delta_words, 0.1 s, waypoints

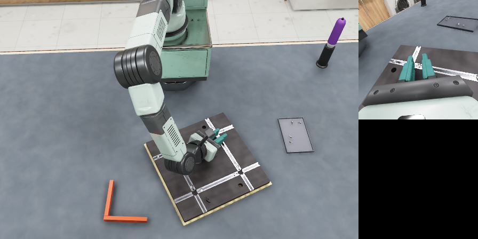R 141 1030 673, 62 39 68, 74 0 -67, 22. Camera 1071, 0 81 58, 100 0 0

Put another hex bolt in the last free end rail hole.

R right 7 up 10 away 2 open 3
